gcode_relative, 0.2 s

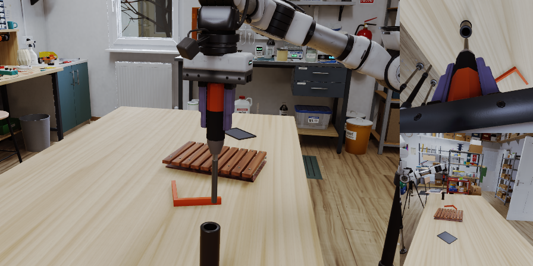R 671 401 320, 0 0 -100, 97 -24 0, 31. Base. Camera 604 1042 494, 14 -95 -29, -99 -15 1

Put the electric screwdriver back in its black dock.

G91 G1 X0.0 Y0.0 Z-0.4 A0.0 B0.0 C0.0 S0.0
